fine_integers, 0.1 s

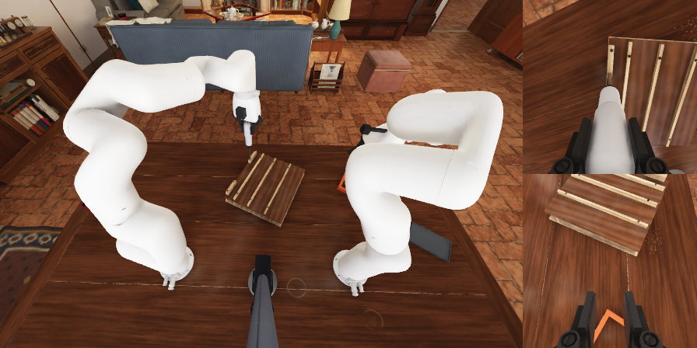R 415 -348 251, 0 64 -77, 100 1 0, 26. L 539 76 267, 0 0 -100, -36 -93 0, 34. Camera -87 2 799, 59 2 -81, 3 -100 0
41543,-34799,25059,-18105,-18224,-6641,2621,53942,7618,26691,-30861,5799,52,3380

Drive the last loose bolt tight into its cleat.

41539,-34804,25058,-18106,-18222,-6641,2622,53944,7595,26839,-30861,5746,21,0
